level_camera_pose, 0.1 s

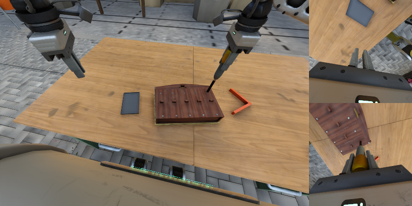R 276 244 362, 1 100 1, 20 -1 98, 34. L -238 210 271, -1 100 0, 32 0 -95, 14. Base. Head 11 55. Camera 1240, 0 82 58, 100 0 0
R569561341501600501520499598034 L441553318499600500532500405014 B500500500 E500500

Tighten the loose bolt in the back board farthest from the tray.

R569561340501600500520500598025
